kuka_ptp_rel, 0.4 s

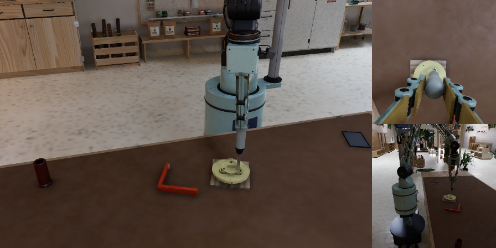R joints 26 14 124 4 42 -89, 538 -228 237, 3 4 -100, 86 -51 0, 36. Torso joints 8. Base. Camera 1366 -654 736, -83 25 -49, 29 96 0

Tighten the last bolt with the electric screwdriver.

PTP_REL {A1 -0.01, A2 0.11, A3 0.09, A4 0.02, A5 -0.20, A6 -0.02}
GRIP(24.1)
